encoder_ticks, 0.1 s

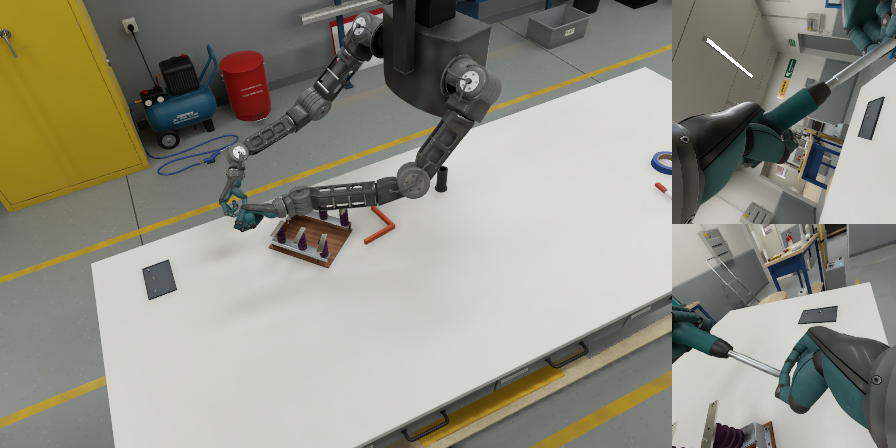R joints 35 17 -18 55 70 -50 12, 694 -161 131, -3 80 -60, 99 -7 -15, 0, tips 18 39 105, 19 52 108, 6 44 66, -10 42 59. L joints 40 1 -46 57 -68 -24 59, 767 -7 218, 86 18 -48, -48 62 -62, 0, tips 36 -63 103, 20 -36 70, 5 -34 70, -9 -32 64. Torso joints 426. Base. Camera 1078 1096 1340, -36 -60 -71, -81 59 -8
2452,2240,1842,2674,2843,1479,2188,0,18,39,105,19,52,108,6,44,66,-10,42,59,2500,2055,1527,2692,1275,1779,2714,0,36,-63,103,20,-36,70,5,-34,70,-9,-32,64,426,0,0,2048

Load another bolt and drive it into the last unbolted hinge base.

2453,2240,1841,2673,2843,1478,2187,0,18,42,104,20,50,106,6,45,66,-10,42,59,2501,2058,1524,2687,1219,1791,2774,0,35,-65,102,22,-45,58,6,-45,59,-9,-41,53,426,0,0,2048
